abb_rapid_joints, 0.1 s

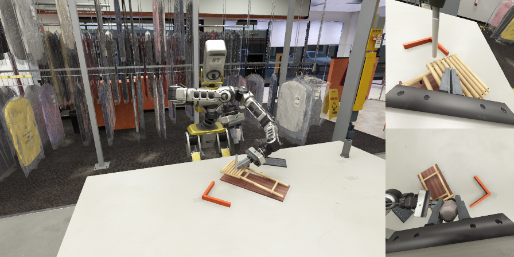R joints 107 18 -100 68 97 -71 25, 605 -57 246, 35 17 -92, 42 -91 -1, 27. L joints 58 17 -59 55 -66 62 -78, 556 -22 76, 0 -89 -46, -100 0 -1, 2. Torso joints 351. Base. Camera 1436 -471 630, -92 22 -34, 24 97 -2
T_ROB_R: MoveAbsJ [106.5,18.3,-99.9,68.2,96.7,-70.8,25.4], vmax, fine, tool0;
T_ROB_R: g_MoveTo 27.4;
T_ROB_L: MoveAbsJ [57.5,17.0,-58.7,54.9,-66.3,62.2,-78.0], vmax, fine, tool0;
T_ROB_L: g_MoveTo 2.0;
Set_torso [351.1];
Set_base [0.0,0.0,0.0];

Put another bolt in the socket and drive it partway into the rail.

T_ROB_R: MoveAbsJ [109.9,16.9,-99.9,68.0,99.2,-72.9,26.3], vmax, fine, tool0;
T_ROB_R: g_MoveTo 0.3;
T_ROB_L: MoveAbsJ [57.6,18.4,-58.9,57.0,-66.5,62.4,-76.5], vmax, fine, tool0;
T_ROB_L: g_MoveTo 2.9;
Set_torso [350.1];
Set_base [0.0,0.1,0.0];
